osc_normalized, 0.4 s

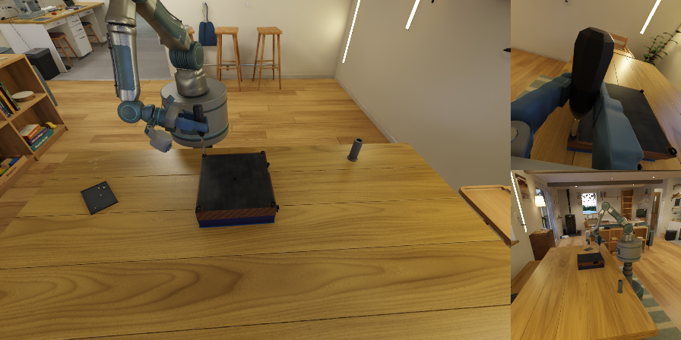R 455 100 1002, 0 96 -29, 100 0 -3, 31. Base. Camera 1224 226 1467, -74 7 -67, 7 100 2

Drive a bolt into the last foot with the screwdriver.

[-0.002, -0.003, -0.017, 0.000, 0.000, 0.000, 0.99, 0.000, 0.000, 0.000]
